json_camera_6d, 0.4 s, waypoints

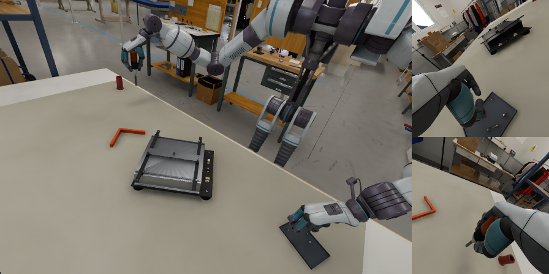R -398 -386 1081, -12 80 58, -89 17 -42, 20, tips 21 35 153, 34 78 154, 9 72 154. L 319 312 658, -26 77 58, 96 18 19, 1, tips 24 -42 133, 27 -75 135, 9 -54 92. Base. Camera 652, 15 -78 -60
{"right": {"position": [-0.398, -0.386, 1.081], "rotation": [0.433, 0.572, -0.697, -0.893, 0.169, -0.416], "gripper": 0.020, "thumb": [0.021, 0.035, 0.153], "index": [0.034, 0.078, 0.154], "middle": [0.009, 0.072, 0.154]}, "left": {"position": [0.319, 0.312, 0.658], "rotation": [-0.043, -0.614, 0.788, 0.964, 0.181, 0.194], "gripper": 0.001, "thumb": [0.024, -0.042, 0.133], "index": [0.027, -0.075, 0.135], "middle": [0.009, -0.054, 0.092]}, "base": [0.000, 0.000, 0.000]}

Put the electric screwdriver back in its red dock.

{"right": {"position": [-0.504, -0.474, 1.172], "rotation": [0.146, 0.599, -0.787, -0.980, -0.023, -0.199], "gripper": 0.005, "thumb": [0.026, 0.057, 0.147], "index": [0.031, 0.061, 0.148], "middle": [0.009, 0.071, 0.153]}, "left": {"position": [0.320, 0.312, 0.659], "rotation": [-0.043, -0.614, 0.788, 0.964, 0.181, 0.194], "gripper": 0.002, "thumb": [0.024, -0.043, 0.133], "index": [0.027, -0.075, 0.135], "middle": [0.009, -0.054, 0.092]}, "base": [0.000, 0.000, 0.000]}
